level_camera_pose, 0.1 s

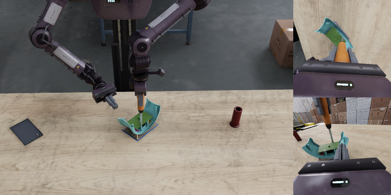R -150 1070 1155, 57 14 -81, -82 2 -57, 2. L -26 968 1081, 0 100 0, 2 0 -100, 35. Base. Camera 1176, 0 66 75, 100 0 0
R463768539557514419418502443002 L494742520500600500502500400035 B500500500

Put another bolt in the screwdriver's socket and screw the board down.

R463767539558513420419500441000 L494743520500600500502500400000
